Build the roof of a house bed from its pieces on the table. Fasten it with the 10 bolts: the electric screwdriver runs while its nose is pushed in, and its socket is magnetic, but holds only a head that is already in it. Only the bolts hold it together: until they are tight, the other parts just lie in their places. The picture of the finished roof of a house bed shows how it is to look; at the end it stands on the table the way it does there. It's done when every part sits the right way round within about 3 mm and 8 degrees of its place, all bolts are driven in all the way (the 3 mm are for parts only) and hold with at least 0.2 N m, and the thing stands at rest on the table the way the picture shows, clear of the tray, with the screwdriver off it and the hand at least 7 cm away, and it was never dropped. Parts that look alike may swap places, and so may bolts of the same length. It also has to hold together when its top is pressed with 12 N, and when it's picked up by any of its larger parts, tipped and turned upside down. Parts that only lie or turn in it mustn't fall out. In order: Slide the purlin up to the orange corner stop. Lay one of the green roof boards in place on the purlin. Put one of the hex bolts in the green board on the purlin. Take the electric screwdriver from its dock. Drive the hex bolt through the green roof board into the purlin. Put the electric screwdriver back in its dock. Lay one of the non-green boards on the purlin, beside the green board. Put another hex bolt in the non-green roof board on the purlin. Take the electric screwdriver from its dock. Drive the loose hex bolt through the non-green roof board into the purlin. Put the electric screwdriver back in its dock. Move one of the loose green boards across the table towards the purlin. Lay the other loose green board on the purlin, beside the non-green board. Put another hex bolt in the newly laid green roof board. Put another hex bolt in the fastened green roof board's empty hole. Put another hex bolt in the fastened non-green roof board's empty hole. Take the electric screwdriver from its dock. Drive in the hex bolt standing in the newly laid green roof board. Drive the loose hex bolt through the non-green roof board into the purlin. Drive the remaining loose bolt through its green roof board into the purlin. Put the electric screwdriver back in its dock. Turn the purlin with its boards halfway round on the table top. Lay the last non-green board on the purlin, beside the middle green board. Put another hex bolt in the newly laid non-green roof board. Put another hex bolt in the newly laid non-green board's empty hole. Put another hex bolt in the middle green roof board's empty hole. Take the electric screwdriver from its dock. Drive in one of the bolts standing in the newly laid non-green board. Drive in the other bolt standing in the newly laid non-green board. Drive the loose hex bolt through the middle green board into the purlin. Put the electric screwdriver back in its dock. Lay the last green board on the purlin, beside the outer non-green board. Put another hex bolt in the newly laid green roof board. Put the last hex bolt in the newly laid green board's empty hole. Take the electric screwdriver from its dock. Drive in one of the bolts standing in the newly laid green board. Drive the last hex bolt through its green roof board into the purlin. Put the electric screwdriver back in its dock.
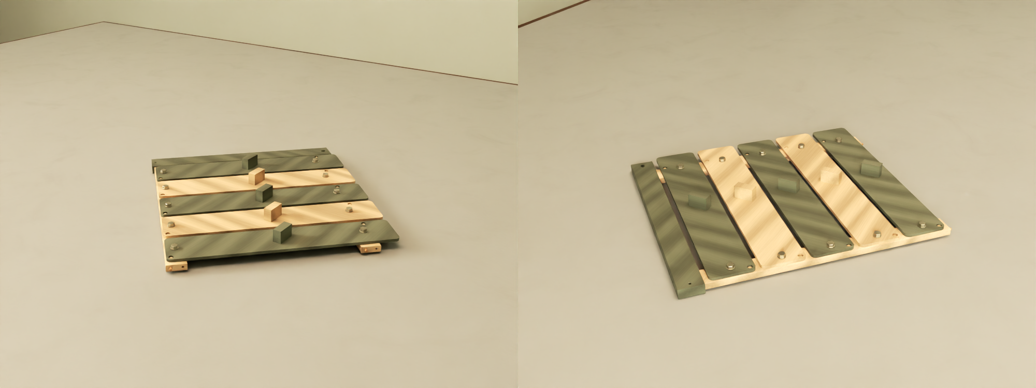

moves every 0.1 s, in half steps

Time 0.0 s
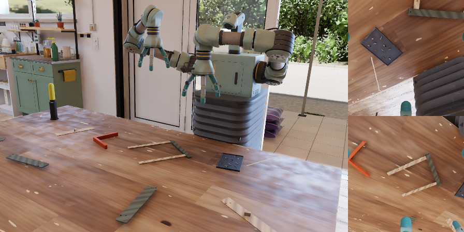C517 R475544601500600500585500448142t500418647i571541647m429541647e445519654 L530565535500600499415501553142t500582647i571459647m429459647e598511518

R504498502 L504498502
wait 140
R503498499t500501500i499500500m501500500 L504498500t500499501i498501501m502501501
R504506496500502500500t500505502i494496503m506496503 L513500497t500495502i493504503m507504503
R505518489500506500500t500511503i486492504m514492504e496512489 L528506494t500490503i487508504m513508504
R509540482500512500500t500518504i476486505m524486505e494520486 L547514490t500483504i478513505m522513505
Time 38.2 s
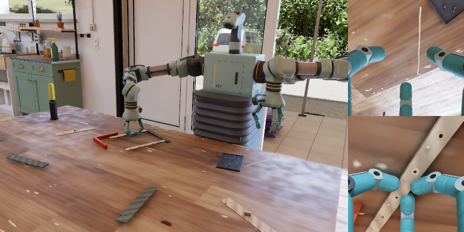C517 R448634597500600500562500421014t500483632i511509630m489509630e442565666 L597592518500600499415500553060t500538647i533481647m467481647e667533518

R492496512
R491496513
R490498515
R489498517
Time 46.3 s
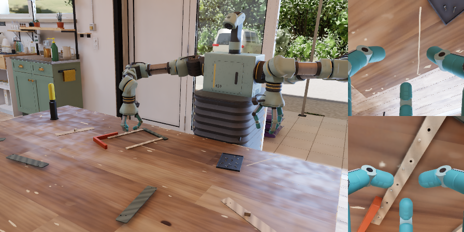C517 R444629602500600500562500422035t500475633i522512633m478513633e442561671 L597592518500600499415500553060t500538647i533481647m467481647e667533518

R501438503
R501454503
R502474501
R502488501
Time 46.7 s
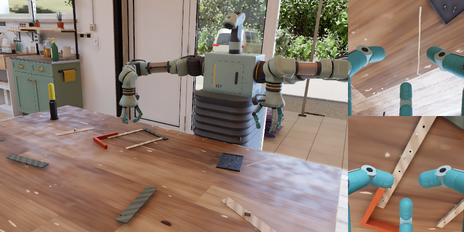C517 R444618602500600500562500422035t500475633i522512633m478513633e442558672 L597592518500600499415500553060t500538647i533481647m467481647e667532518

hold
hold
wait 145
R499496506500502500500t500499500
R492496516500506500500
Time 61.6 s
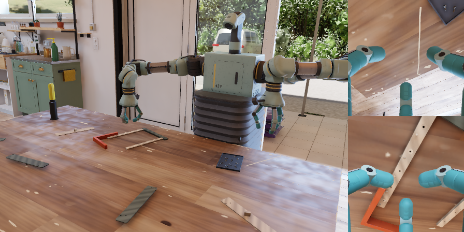C517 R444618602500600501562500421035t500474633i522512633m478513633e442558672 L597592518500600499415500553060t500538647i533481647m467481647e667533518

R479494537500512500500t500498500i501501500m499501500
R468490560499520502500
R457488581499528502500t500498500i502502500m498501500
R450488596500532500500
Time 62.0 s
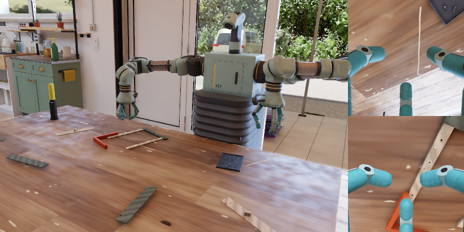C517 R437616614499600500550501414039t500472633i524514633m476514633e444555682 L597592518500600499415500553060t500538647i533481647m467481647e667533518

R444486602500534500500t500498500i502501500m498501500
R441484603500536500500t500498500m498501500
R441484603500536500500t500497500i502501500m497501500
R442484601500538500500m498501500
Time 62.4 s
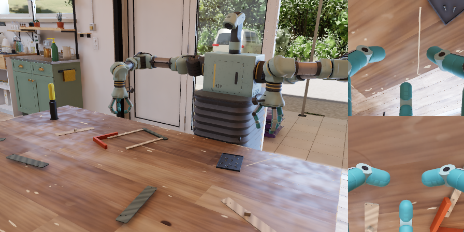C517 R426614633500600500529500404044t500470633i526515633m474515633e450549697 L597592518500600499415500553060t500538647i533481647m467481647e667533518

R445484600500536500500t500497500i503502500m497501500
R446486603500536500500e531480549
R447486605500536500500t500497502i503502502m498502502
R445486604499536502500
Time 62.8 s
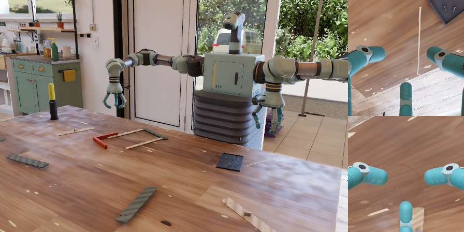C517 R415612652500600500505500400050t500467634i529517634m471517634e457544707 L597592518500600499415500553060t500538647i533481647m467481647e667533518

R445484604501536503500t500498503i502501503m498502503
R444484602502536501500
R441482603500536500500t500498503i502501503m498501503e511498514
R440482602500536500500
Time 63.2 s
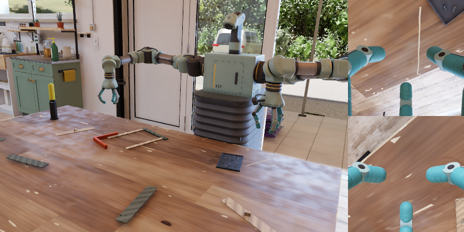C517 R404609671500600499482500402056t500465637i531518637m469518637e460542712 L597591518500600499415500553060t500538647i533481647m467481647e667533518

R444484597502536501500t500498502i502501503m498501503
R451488587502532501500
R461490568501524503500
R474492547501516503500
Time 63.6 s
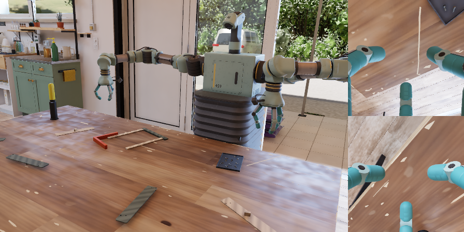C517 R395608687500600500463500407059t500463639i533519639m467519639e460542712 L597592518500600499415500553060t500538647i533481647m467481647e667533518

R486494527502510501500
hold
hold
hold
hold
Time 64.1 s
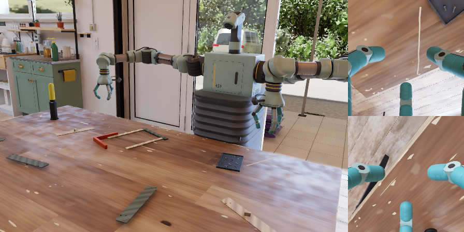C517 R393607689500600501460500408059t500463639i533519640m467519639e460542711 L597592518500600499415500553060t500538647i533481647m467481647e667533518

hold
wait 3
B499499505
B496498515
B492496527
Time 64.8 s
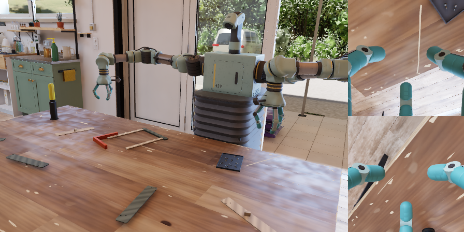C517 R392607686500600501462501408059t500463639i533519640m467519639e458542709 L599592518500600499414500551060t500538647i533481647m467481647e669532521

B489494539
B486492549
B483491558
B482489565
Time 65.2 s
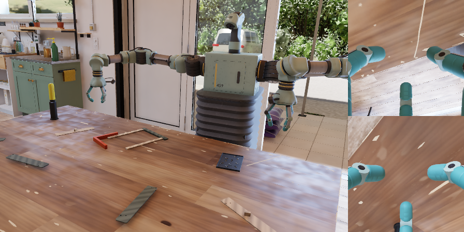C517 R387607666500600500475500403059t500463639i533519640m467519639e449542698 L615592529500600499408500539060t500538647i533481647m467481647e684532540

B480488572
B479488577
B478487579
B478487579
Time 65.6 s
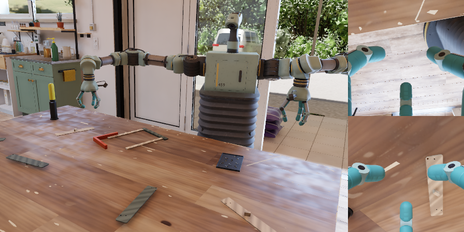C517 R385607632500600500497500400059t500463639i533519640m467519639e438542677 L637592549500600499402500517060t500538647i533481647m467481647e702533575

B478487578
B479487576
B481488571
B483490564
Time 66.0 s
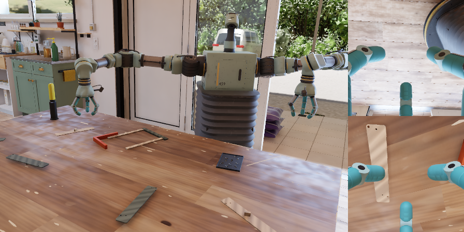C517 R389607602500600500517500402059t500463639i533519640m467519639e432542654 L653592571500600499400500498060t500538647i533481647m467481647e712533614

B485491556
B487493547
B490494536
B493496524
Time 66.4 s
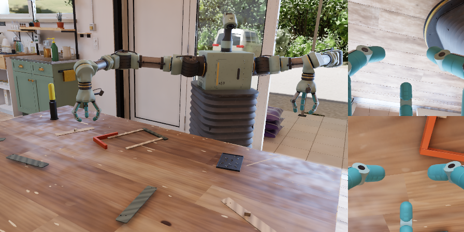C517 R397607577500600500534501406059t500463639i533519640m467519639e431542638 L663592591500600499402500481060t500538647i533481647m467481647e714533639

B496498513
B498499507
B498497511
B497494522
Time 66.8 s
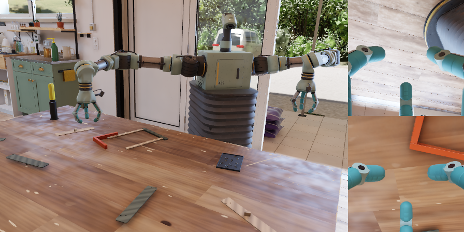C517 R399607573499600500536501407059t500463639i533519640m467519639e431542635 L664592595501600499402500478060t500538647i533481647m467481647e713533645

R501498503498500499500 B496490534
R498498504 B494487545
B492484554
B492482562
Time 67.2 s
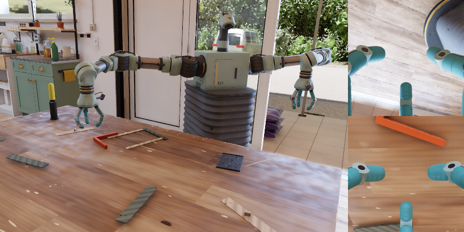C517 R407607552500600500548500413059t500463639i533519640m467519639e430542618 L667592609501600499406500465060t500538647i533481647m467481647e709532665

B491480569
B490479575
B490478578
B490477580
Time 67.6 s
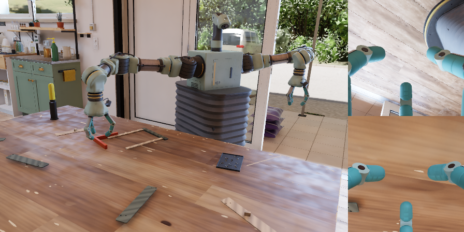C517 R426607521500600500566500425059t500463639i533519640m467519639e435542590 L668592632501600500416500446060t500538647i533481647m467481647e697533696

B490477580
B490478578
B491479574
B491480568
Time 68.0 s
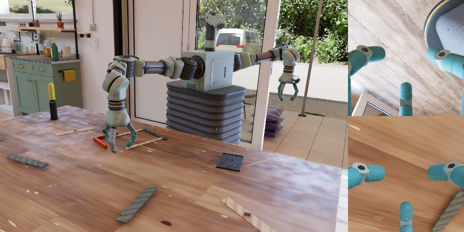C517 R454607493500600500582500442059t500463639i533519640m467519639e446542562 L663591657501600500431500428060t500538647i533481647m467481647e677533725

B492482561
B493485553
B494488544
B495491534
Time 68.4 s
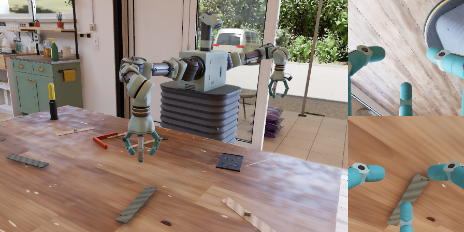C517 R476607477500600500590500456059t500463639i533519640m467519639e457542544 L656591673501600500443500418060t500538647i533481647m467481647e659533743

B497494522
B499497510
hold
hold
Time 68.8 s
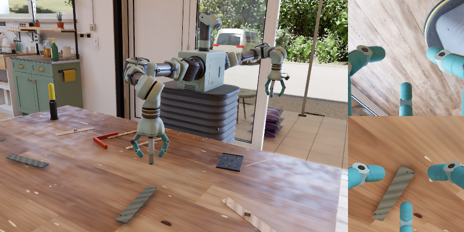C517 R482607474500600500592500460059t500463639i533519640m467519639e461542540 L654592677501600500447500415060t500538647i533481647m467481647e654533747

hold
hold
hold
hold
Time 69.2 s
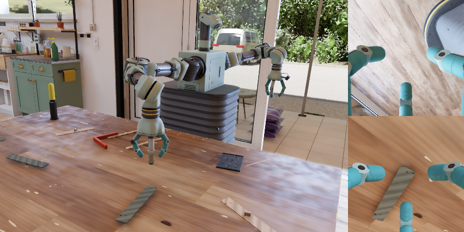C517 R482607474500600500592500460059t500463639i533519640m467519639e461542540 L654592677501600500447500415060t500538647i533481647m467481647e654533747

hold
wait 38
R499502497
R498510490
R501526476500498500500
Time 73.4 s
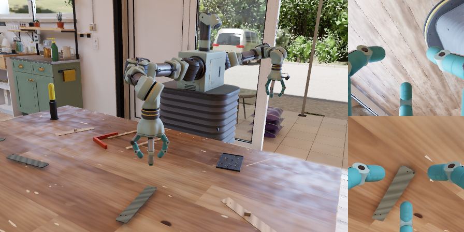C517 R482608473500600500592500460059t500463639i533519640m467519639e461542540 L654592677501600500447500415060t500538647i533481647m467481647e654533747

R501540462500496500500
R500556455
R499564457500496500500
R500562469
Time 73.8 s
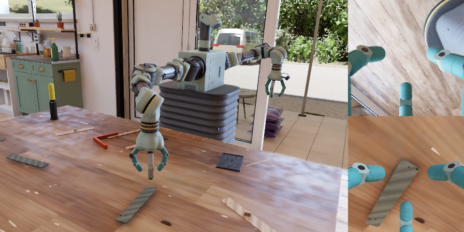C517 R482618465500600501592500462059t500463639i533519640m467519639e471548533 L654592677501600500447500415060t500538647i533481647m467481647e654533747

R502554483
R500538496
R499524502
R499512502
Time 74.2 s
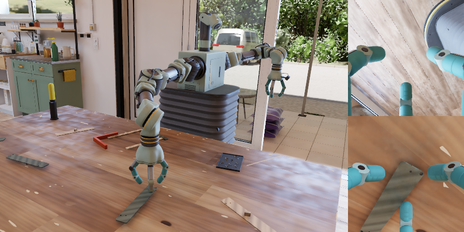C517 R483627462500600500593500463059t500463639i533519640m467519639e476552530 L654592677501600500447500415060t500538647i533481647m467481647e654533747

R499504502
R499500502
hold
hold
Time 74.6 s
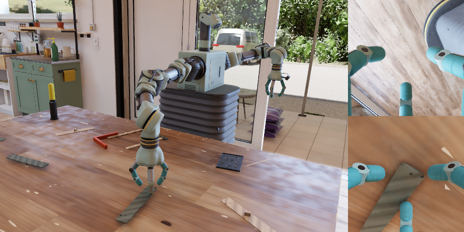C517 R483628462500600500593500463059t500463639i533519640m467519639e476552530 L654592677501600500447500415060t500538647i533481647m467481647e654533747

hold
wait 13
R497500501499500502500
R497502501
R496506503
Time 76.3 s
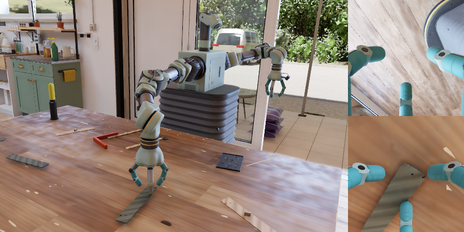C517 R482629462499600500593500463059t500463639i533519640m467519639e477552530 L654592677501600500447500415060t500538647i533481647m467481647e654533747

R501508503
R504510502
R509508500
R510506498
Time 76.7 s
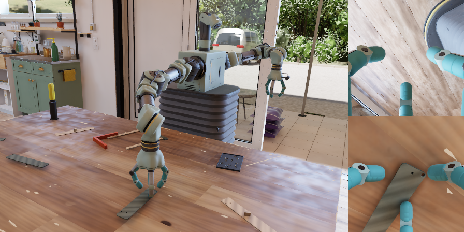C517 R483631462499600500593500463059t500463639i533519640m467519639e478553529 L654592677501600500447500415060t500538647i533481647m467481647e654533747

R510506498
R507508499
R504506500
R504502502
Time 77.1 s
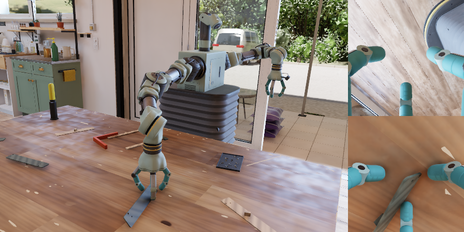C517 R484633461499600500593500463059t500463639i533519640m467520639e480555529 L654592677501600500447500415060t500538647i533481647m467481647e654533747

R506498501t500504496i496498494m504497494
R513496497t500504497i497498499m503498499
R518494496t500506497i494497499m506496499
R518494496t500507496i491495498m509495498
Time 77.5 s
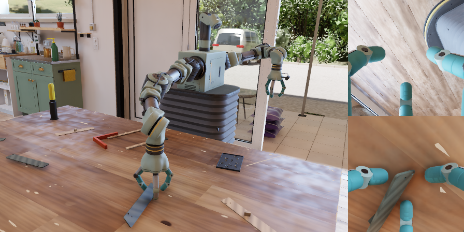C517 R487633460499600500593501463048t500469635i528516637m472516637e481555528 L654592677501600500447500415060t500538647i533481647m467481647e654533747

R515492496t500506497m508495497
R512492499t500505497i492495496m508495496
R509494500t500509495i491495491m509495491
Ri492495492m508495492
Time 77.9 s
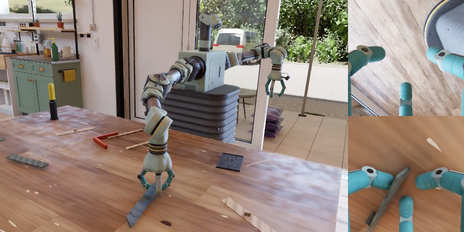C517 R489632459499600500593501463024t500478630i517510630m483510630e483556527 L654592677501600500447500415060t500538647i533481647m467481647e654533747

R501496503t500511497i491495494m509495494
Rt500507500m506497499
Rt500503501i498499501m502499501
Rt500503501i498499501m502498501
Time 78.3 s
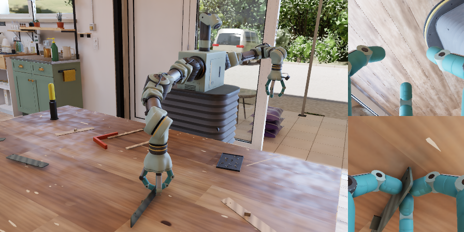C517 R489632459499600500593500463010t500486629i511506627m489506627e483556527 L654592677501600500447500415060t500538647i533481647m467481647e654533747

Rt500504499i497498500m503498499
Rt500505499i496497499m504497499
hold
Rt500504499i497498499m503498499
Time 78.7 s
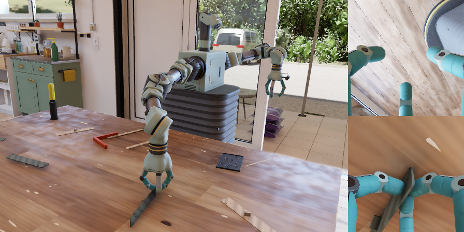C517 R489632459499600500593501463003t500489629i508505627m492505628e483556527 L654592677501600500447500415060t500538647i533481647m467481647e654533747

Rt500505499i496498499m504497499
Rm504497498
Rt500505498i496497498m505496498
Rt500506497i496496497
Rm505496497
Ri495496497
Rt500506497
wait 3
Rt500506497
hold
Rm505495496
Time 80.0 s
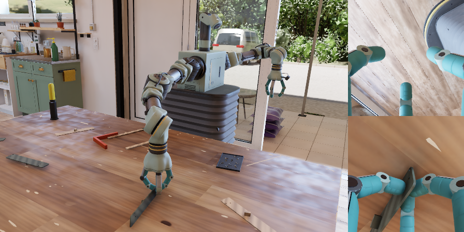C517 R489632459499600500593500463002t500491630i506506629m494506629e483556527 L654592677501600500447500415060t500538647i533481647m467481647e654532747

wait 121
Lt500506502i506497502m494497502
Lt500517503i518490503m482490503
Lt500534502i530483502m470483502
Lt500535498i530483498m470483498
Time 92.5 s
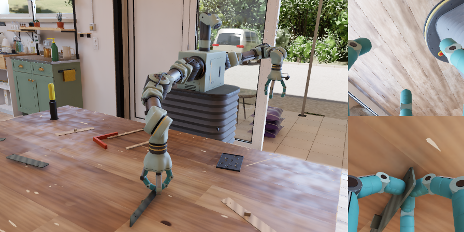C517 R489632459499600500593500463002t500491630i506506629m494506629e483556527 L654592677501600500447500415111t500563650i555468650m445468650e654532747

Lt500523497i522487496m478487496
Lt500512497
Lt500507498
hold
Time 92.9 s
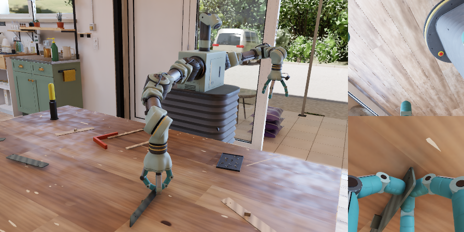C517 R489632459499600500593500463002t500491630i506506629m494506629e483556527 L654592677501600500447500415142t500582647i571459647m429459647e654532747

hold
Lt500499500
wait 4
R501494503
R501488503
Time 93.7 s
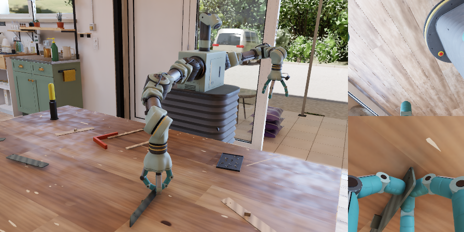C517 R489632460499600500593501463002t500491631i506506629m494506629e483556527 L654592677501600500447500415142t500582646i571459646m429459646e654532747

R499476502t500506496
R498464504
R504454509500494500500
R512450515501484498500
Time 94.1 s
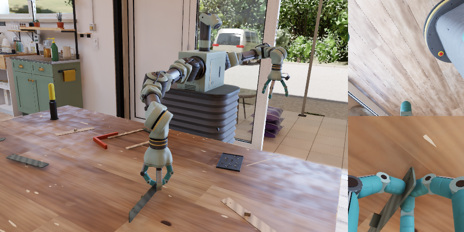C517 R489626460499600500593501464001t500491631i506506629m494506630e481553528 L654592677501600500447500415142t500582646i571459646m429459646e654533747

R525452526502468496500
R537458537503454495500
R551462546501442494500
R557464551502434492500
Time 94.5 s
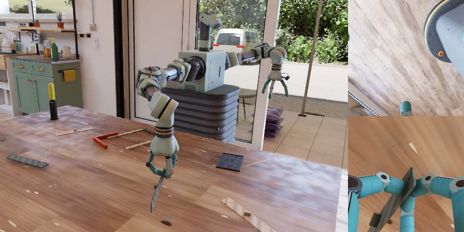C517 R496619465502600501599498490001t500491631i506506629m494506630e474549531 L654592677501600500447500415142t500582646i571459646m429459646e654533747

R562464554500430491500t500507496i495495496
R562464554500428491500
R562462554500430491500m506495496
R561462553501430489500
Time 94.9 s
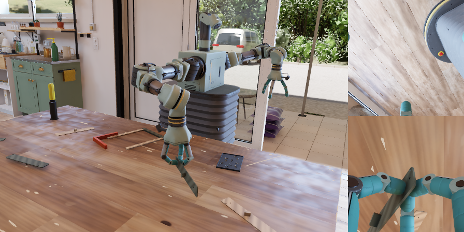C517 R508612475506600503593493535001t500491631i506506629m494506630e469546534 L654592677501600500447500415142t500582646i571459646m429459646e654533747

R562464554499430488500
R562466556499428488500
R561466557496428489500
R561462557495430488500
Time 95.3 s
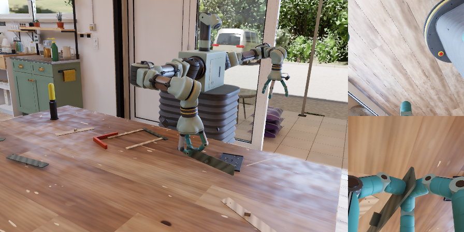C517 R519606485511599506566488574001t500491631i506506629m494506630e468545535 L654592677501600500447500415142t500582646i571459646m429459646e654532747

R561462557495430488500e501506498
R562462558496430487500
R563466557496430487500
R563466552494430486500
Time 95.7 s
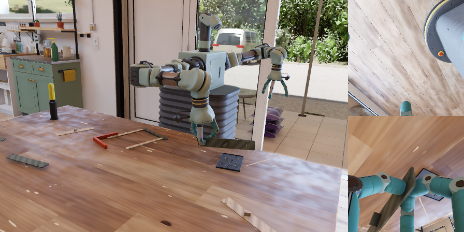C517 R531600496515598509526488596001t500491631i506506629m494506630e468546535 L654592677501600500447500415142t500582646i571459646m429459646e654533747

R563468552491430487500
R564468555491430487500
R562468554489432486500
R561466553490432484500
